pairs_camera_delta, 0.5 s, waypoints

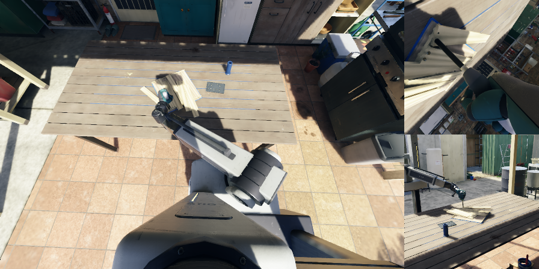R -196 -277 894, 62 -66 42, -78 -45 44, 0, tips 36 65 101, 19 32 74, 6 28 74, -8 26 69, -21 27 68. Base. Camera 884, 0 -36 -93

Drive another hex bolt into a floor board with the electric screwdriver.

position x=-4 y=-4 z=+5 rotation rx=+1.0 ry=-1.0 rz=-7.7 thumb thumb_x=-2 thumb_y=+2 thumb_z=-1 index index_x=+1 index_y=+0 index_z=-3 middle middle_x=+0 middle_y=+0 middle_z=+0 ring ring_x=+0 ring_y=+3 ring_z=-14 little little_x=+5 little_y=+2 little_z=-15 | base forward=+0 left=+0 turn_left=+0.0
